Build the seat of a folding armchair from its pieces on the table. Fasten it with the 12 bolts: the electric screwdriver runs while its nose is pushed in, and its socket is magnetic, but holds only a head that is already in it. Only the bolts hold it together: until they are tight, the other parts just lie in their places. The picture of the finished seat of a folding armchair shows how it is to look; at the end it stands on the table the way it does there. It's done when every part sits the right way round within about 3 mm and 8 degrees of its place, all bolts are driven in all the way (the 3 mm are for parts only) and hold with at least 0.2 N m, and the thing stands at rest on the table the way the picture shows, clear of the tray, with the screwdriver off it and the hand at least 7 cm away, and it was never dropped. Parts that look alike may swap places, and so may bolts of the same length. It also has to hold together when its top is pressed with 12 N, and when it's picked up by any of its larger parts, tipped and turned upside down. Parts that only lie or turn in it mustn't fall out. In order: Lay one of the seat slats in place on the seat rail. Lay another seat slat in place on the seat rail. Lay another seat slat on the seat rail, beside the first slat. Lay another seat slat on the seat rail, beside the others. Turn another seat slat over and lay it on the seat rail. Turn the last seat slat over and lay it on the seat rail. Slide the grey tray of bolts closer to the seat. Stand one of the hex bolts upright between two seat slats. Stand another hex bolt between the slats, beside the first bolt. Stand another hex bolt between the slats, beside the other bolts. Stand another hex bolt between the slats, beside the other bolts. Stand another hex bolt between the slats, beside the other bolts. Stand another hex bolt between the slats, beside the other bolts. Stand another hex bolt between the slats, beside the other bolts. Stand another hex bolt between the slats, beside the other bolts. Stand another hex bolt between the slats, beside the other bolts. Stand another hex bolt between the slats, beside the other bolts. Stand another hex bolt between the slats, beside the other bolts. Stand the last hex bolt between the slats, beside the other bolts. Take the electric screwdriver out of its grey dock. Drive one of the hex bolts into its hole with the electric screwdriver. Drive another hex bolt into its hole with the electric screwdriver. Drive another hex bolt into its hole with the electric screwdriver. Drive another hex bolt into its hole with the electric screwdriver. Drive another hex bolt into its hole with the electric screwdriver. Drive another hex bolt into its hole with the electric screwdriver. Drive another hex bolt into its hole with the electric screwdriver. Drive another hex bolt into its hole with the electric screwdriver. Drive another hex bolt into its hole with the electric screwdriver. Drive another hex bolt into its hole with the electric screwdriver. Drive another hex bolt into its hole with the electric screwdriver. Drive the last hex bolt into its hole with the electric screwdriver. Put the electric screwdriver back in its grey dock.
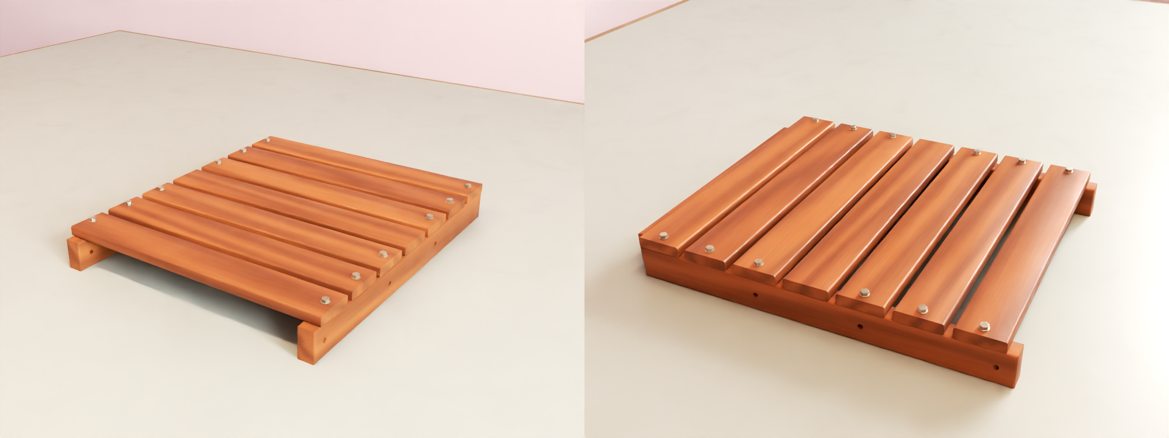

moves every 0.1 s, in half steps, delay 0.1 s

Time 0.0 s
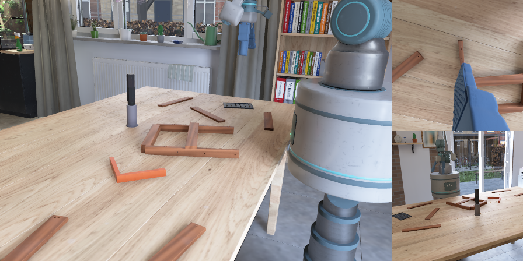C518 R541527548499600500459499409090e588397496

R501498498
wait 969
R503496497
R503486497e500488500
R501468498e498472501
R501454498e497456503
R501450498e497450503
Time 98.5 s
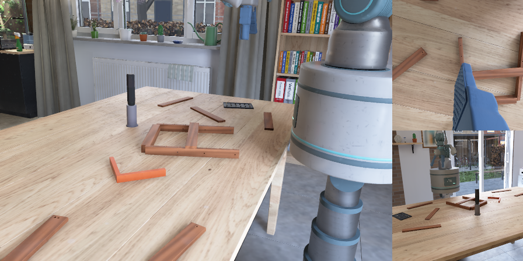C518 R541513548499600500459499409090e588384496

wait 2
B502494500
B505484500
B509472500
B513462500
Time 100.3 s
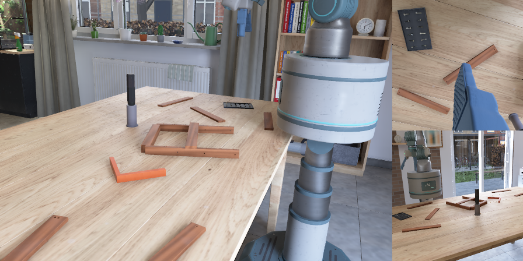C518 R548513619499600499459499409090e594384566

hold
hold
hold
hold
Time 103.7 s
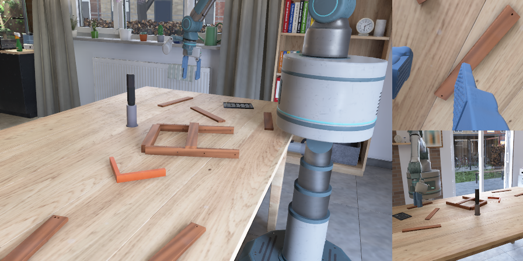C518 R484571659490599506407488534050e543443608

R440562537502540509500
R450558530500534508500
R465554522500524506500
R478548513503514505500
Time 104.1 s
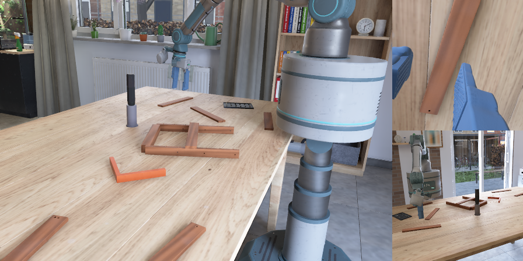C518 R473585666488599508419486556050e538463611

R488540505
R496530501501502502500
R501520498
R502510499
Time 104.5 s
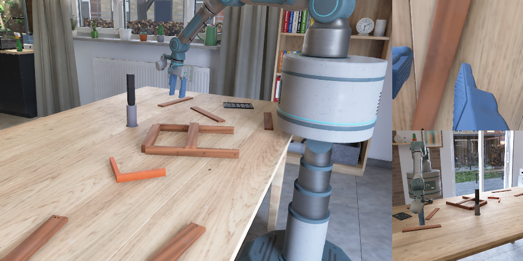C518 R471592667487599509421484559050e537471612

R503504497
hold
hold
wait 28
R501498498500500500492
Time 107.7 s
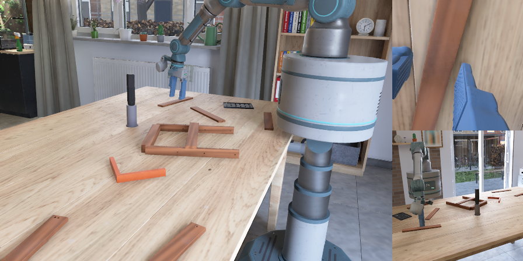C518 R471593667487599509421484559050e537471612

R502500499500498500500
R502504499
R502504499
R502504501
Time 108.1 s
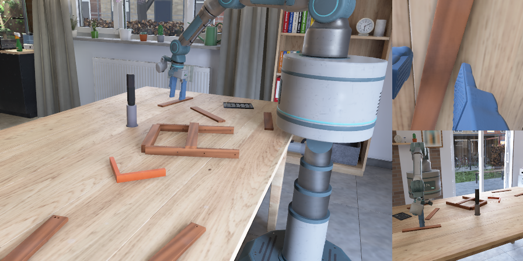C518 R471595667487599508420484558050e537473612

R504504501
R504504499
R504504499
R504504499
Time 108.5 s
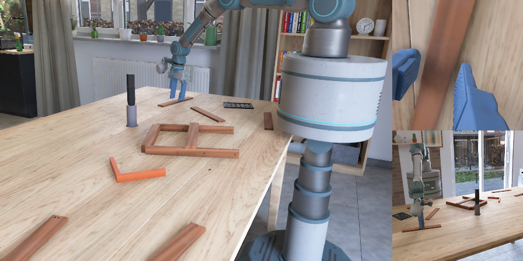C518 R472596668487599509420484558042e537474612

R502506499
R501506498
R501508496
R501506496
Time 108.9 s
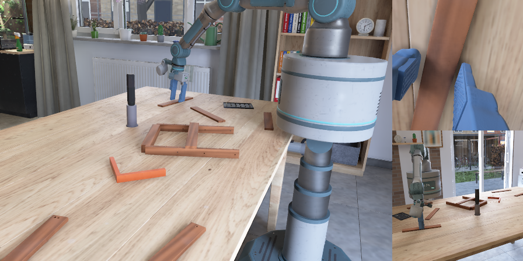C518 R472598668487599508420484558042e537476612

R501506498
R501506498
R501496496
R503496497
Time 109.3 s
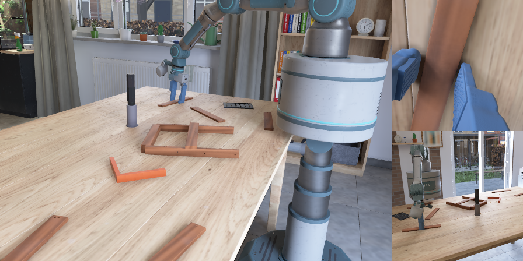C518 R472599668487599508420485558042e537477612

hold
hold
R501496498
hold
hold
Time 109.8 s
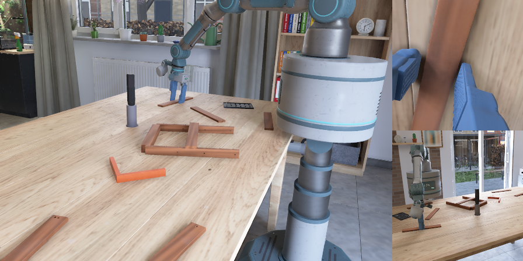C518 R472599668487599509420484558042e537477612

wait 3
R502498499500500500495
R502502499
hold
R501504498502498501506
hold
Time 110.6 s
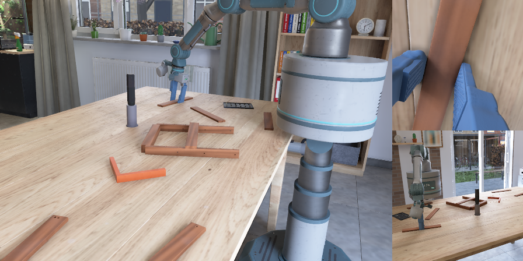C518 R472599668487599508420485558037e537477612

hold
hold
hold
R501502498501500502463
hold
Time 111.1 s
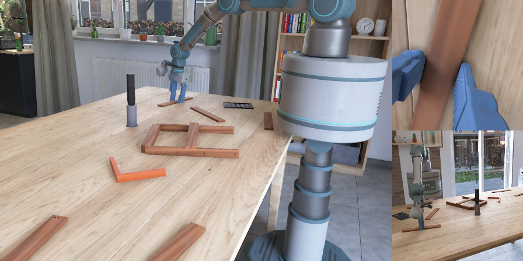C518 R472599668487599509420484557037e537478612

hold
hold
hold
hold
hold
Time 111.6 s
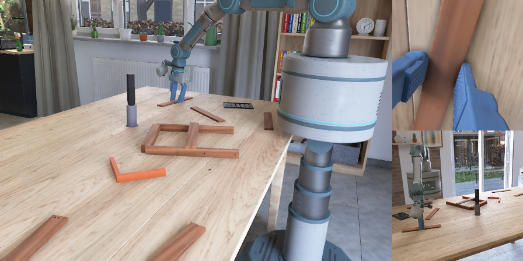C518 R472599668486599509420484557033e537477612

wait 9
R499494498
R499482498
R501460496
R504438493
R504416495
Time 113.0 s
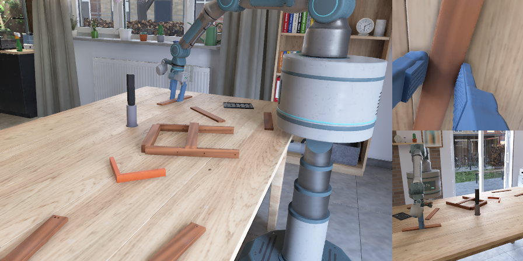C518 R472594668486599509420483557033e538470612

R501404496
R501394498
R502390499
R501386498
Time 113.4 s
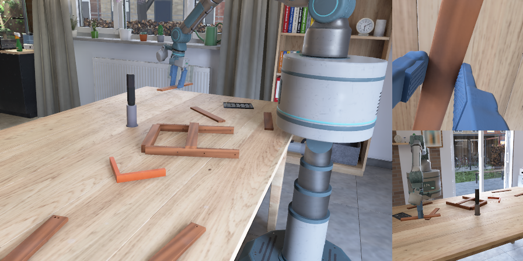C518 R472574668486599509420483557033e540453610

R501388496
R501390496
R501394498
R502408501
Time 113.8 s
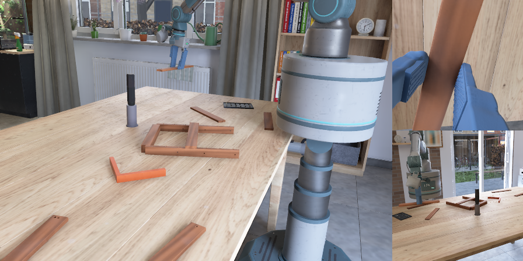C518 R472550668486599509420483557033e544439606

R502424501
R502446499
R501464498
R503484497
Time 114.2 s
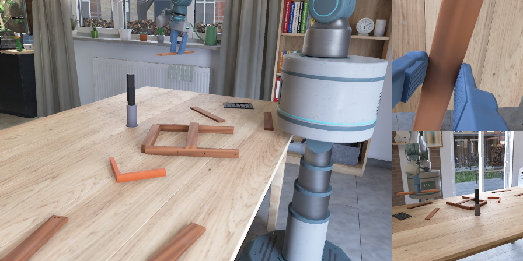C518 R472536668486599509420483557033e546433604

R501492498
hold
hold
hold
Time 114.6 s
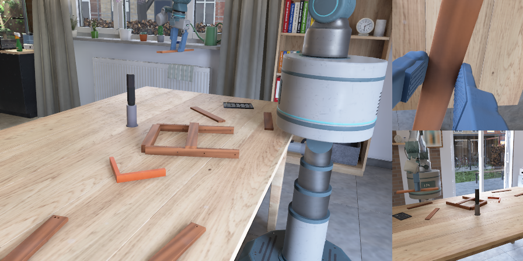C518 R472535668486599509420483557033e547433604

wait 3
B496500500
B485501500
R505494495 B469502500
B458503500
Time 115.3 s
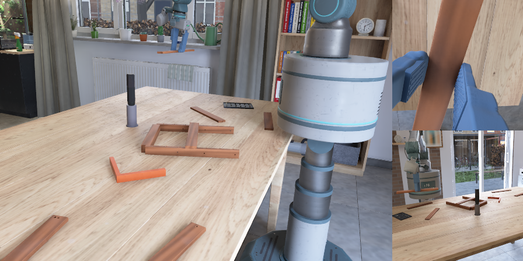C518 R475536667487599508420484557033e553432601

B456503500
B463502500
B478501500
hold
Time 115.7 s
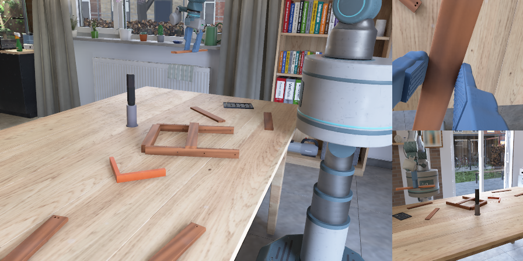C518 R492534658486599509420483557033e566433595

hold
hold
R508492494500500500500
hold
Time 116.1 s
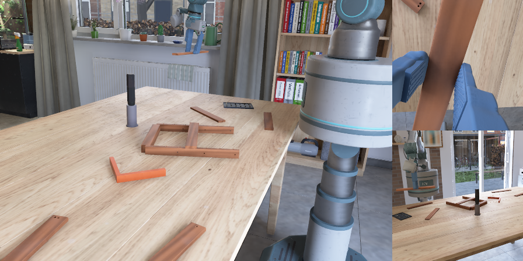C518 R491536659486599509420484557033e566433594

hold
hold
hold
hold
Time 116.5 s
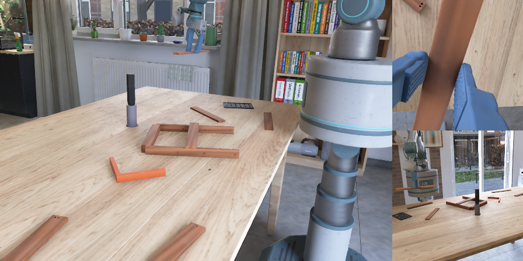C518 R491535658486599509420484557033e566433594

hold
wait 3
R501500496
R501508496
R501520496e495534503
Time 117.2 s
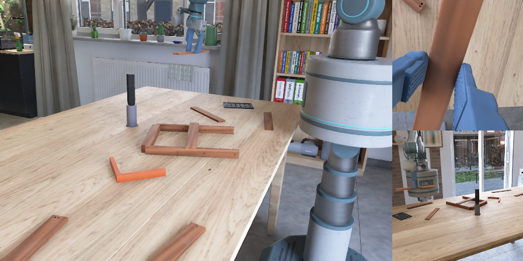C518 R491536658486599509420484557033e566433595

R502532499e498548501
R503542497e498558501
R501546498e498562501
R501554496e498570501
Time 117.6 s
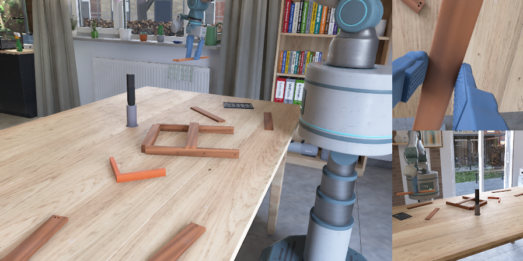C518 R491546658486599508420484557033e566443595

R503562497e498578499
R503566497e500584500
R501568496e503592497
R501566496e504596495
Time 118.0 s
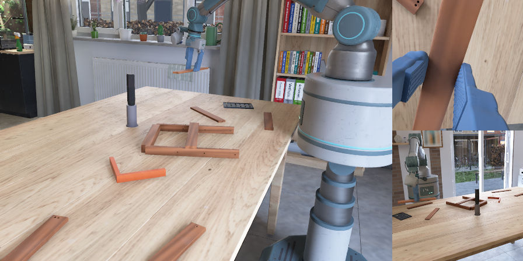C518 R491561658487599508419485557033e565456596

R503564497e506598493
R503562497e509600490
R503556497e511598489
R503548497e514594487
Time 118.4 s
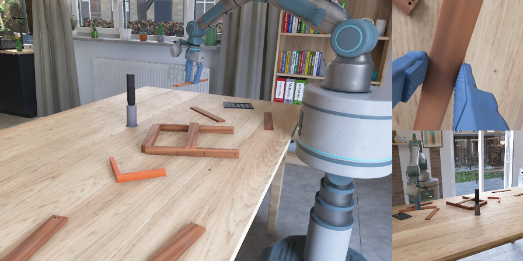C518 R491575658487599508419485557033e564469597

R503538497e514586485
R504528495e514578485
R504518495e514566485
R503508497e514554487
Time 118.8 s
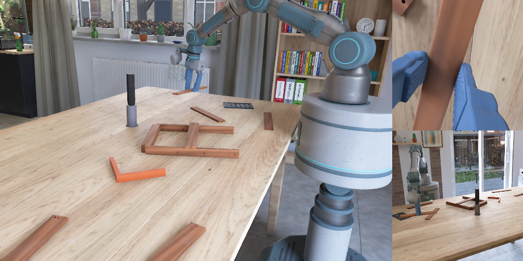C518 R491583658487599508420485557033e564477596

Re511542491
Re506530493
hold
R501496496
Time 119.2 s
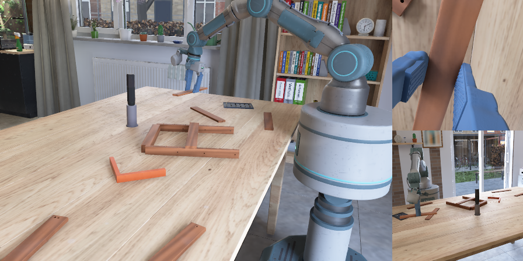C518 R492583658486599509420484557033e566481595

hold
hold
hold
hold
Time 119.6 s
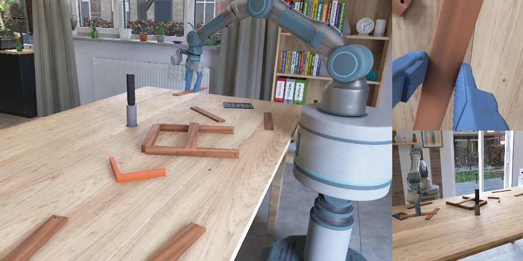C518 R491583658486599509420484557033e566481595

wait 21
R502494492498500501500
R501490482493500504500
R501484467486500506500
R501474452478500511500
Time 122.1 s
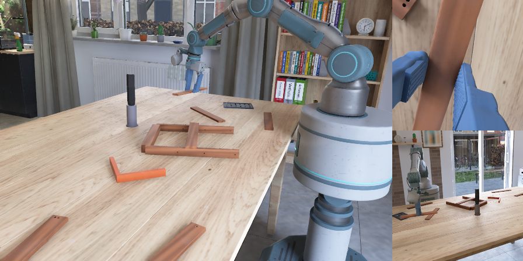C518 R491582656484599505420484558033e567479594

R500464434467500514500
R499456413458500517500
R500452401451500520500
R501448399449500521500
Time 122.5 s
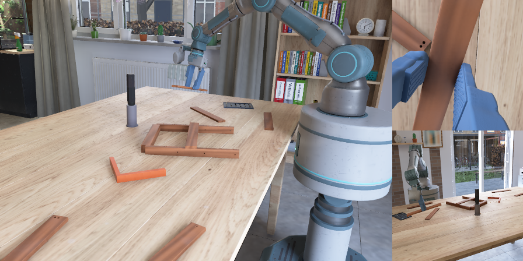C518 R491575641474595481422491561033e572472594

R503446399447500521500
R504446395447500521500
R504444395445498520500
R504442395445498520500
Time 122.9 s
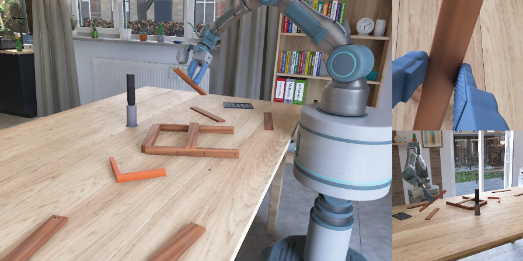C518 R491564619460576449423502563033e576468593

R503448407450498517500
R502456426459498514500
R501466444470496510500
R500476461479496507500
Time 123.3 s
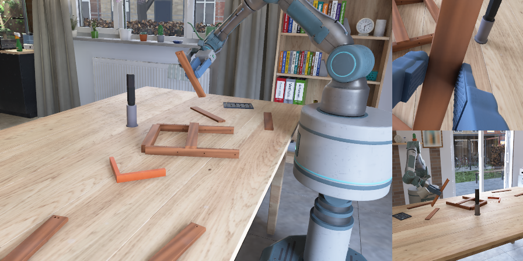C518 R491554602454551427421513560033e576467593

R501486475487498503500
hold
R502496494
hold
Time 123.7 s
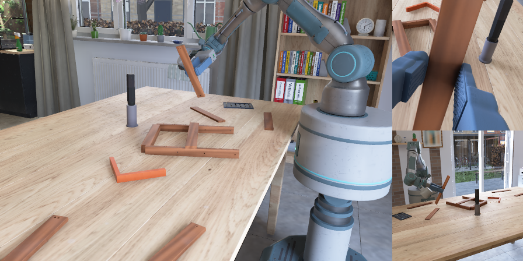C518 R491552598454544423420516557033e576468593

hold
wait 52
R501492498
R501484498
R501476496501500502500
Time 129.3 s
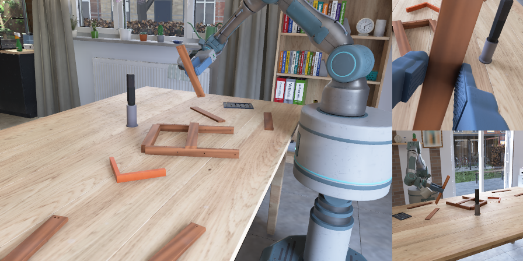C518 R491551598454544423420516557033e576467592

R500468492505498505500
R500466485510492509500
R502470478517486513500
R502482469524480519500
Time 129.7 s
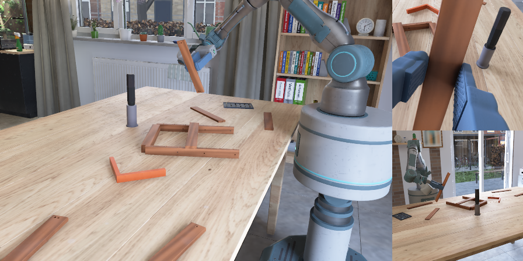C518 R491545596454546424417509555033e578462589

R502496463530474525500
R500508456536468528500
R501516451539462531500
R502520449540458534500
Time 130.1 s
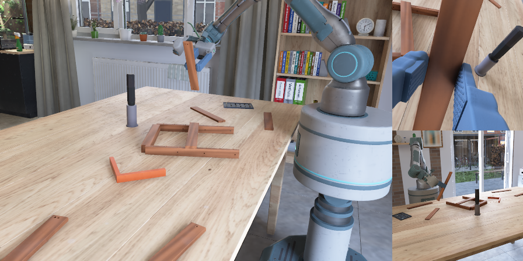C518 R491545588460556427408481535033e578457582

R502520447540456534500
R502520449537454531500
R503520453536454528500
R503522453534454526500
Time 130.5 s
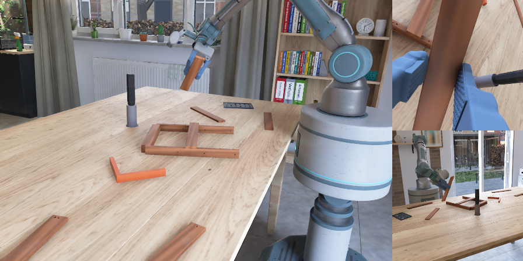C518 R491551577469568433412453494033e576454574

R501520451532450525500
R502520449532446527500
R502518449530446525500
R503516451529446523500
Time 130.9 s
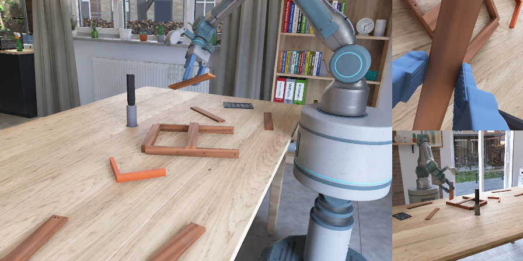C518 R491556566478578442434444450033e575451565

R503516453527446522500
R503518453524446519500
R503518453524442517500
R503518453522440517500
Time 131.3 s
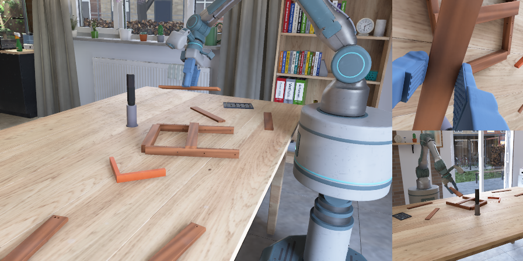C518 R491560556488587452470450418033e572450557

R504518454520442516500
R504518455519442514500
R504518454518438511500
R503520453516436509500
